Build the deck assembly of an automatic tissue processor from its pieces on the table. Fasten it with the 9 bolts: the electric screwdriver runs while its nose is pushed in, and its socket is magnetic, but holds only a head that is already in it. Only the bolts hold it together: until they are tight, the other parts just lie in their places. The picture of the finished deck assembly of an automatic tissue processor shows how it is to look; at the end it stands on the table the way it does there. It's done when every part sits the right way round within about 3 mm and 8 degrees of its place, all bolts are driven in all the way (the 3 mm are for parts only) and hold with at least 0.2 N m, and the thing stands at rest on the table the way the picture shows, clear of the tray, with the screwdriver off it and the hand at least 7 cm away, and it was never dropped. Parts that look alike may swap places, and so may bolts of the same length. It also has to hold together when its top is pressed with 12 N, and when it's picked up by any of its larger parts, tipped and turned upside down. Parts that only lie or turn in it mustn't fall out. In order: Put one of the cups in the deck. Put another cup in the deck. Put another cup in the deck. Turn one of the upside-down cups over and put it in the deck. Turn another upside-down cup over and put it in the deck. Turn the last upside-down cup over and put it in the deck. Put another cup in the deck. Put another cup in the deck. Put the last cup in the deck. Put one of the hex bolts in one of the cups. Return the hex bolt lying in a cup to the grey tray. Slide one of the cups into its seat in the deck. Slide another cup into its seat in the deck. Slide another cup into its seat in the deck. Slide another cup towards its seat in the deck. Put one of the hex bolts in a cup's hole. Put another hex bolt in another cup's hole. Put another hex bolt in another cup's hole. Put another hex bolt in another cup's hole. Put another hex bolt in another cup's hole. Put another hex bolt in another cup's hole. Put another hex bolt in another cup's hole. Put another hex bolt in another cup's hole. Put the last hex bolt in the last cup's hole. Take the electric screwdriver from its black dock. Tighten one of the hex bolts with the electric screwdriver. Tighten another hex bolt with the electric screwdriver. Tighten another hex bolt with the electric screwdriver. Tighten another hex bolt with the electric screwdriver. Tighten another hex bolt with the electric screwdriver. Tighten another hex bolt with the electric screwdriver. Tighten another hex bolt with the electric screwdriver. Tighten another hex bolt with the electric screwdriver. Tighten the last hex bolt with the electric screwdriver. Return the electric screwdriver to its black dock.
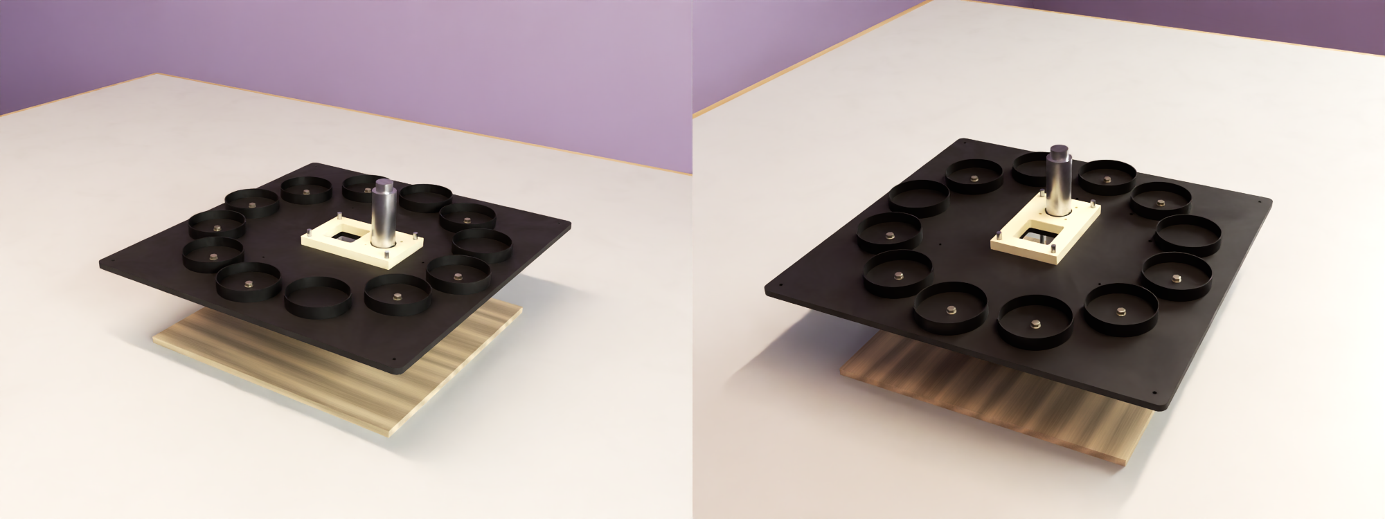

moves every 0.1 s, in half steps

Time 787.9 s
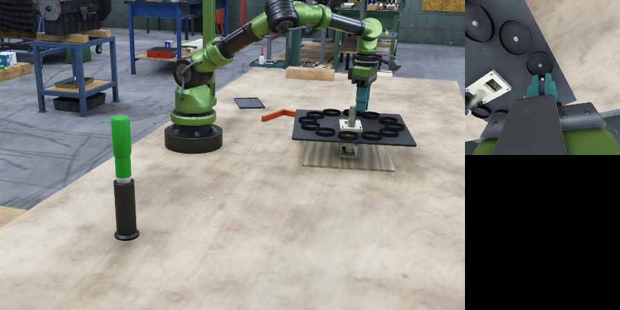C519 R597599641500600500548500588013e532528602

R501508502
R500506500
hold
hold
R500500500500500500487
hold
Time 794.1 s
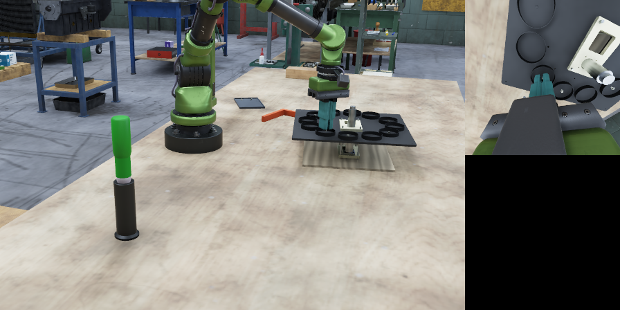C519 R563599594499600500593501538004e493509589

R501508502
R501506502e503494509
R500504500
R503502501
hold
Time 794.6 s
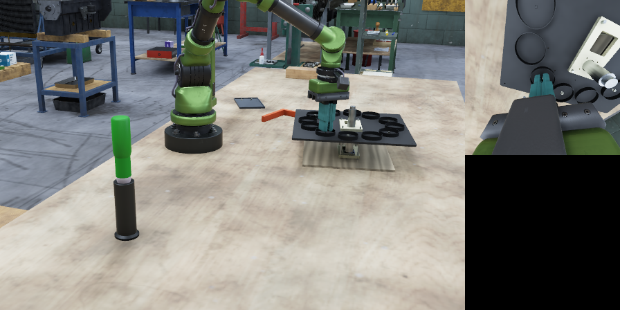C519 R563600594499600500593501538004e494508591

R502502499
R501502502
hold
R496502501
R496502499
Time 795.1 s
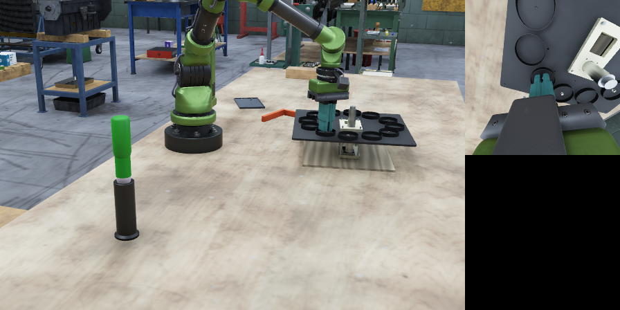C519 R563600595499600500593501538004e494508591

R499500496
R502500495
R504500499
hold
R501502502
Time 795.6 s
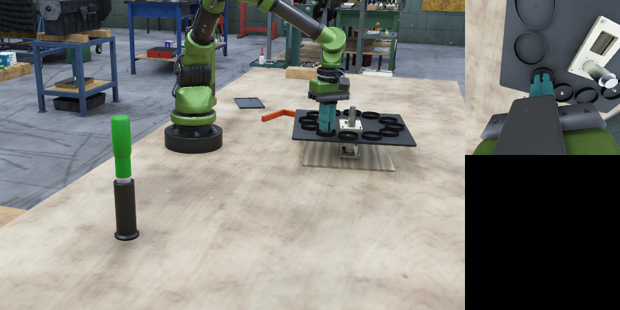C519 R564600594499600500593501538004e495508591

R500504500
R498504501
hold
R499502498
hold
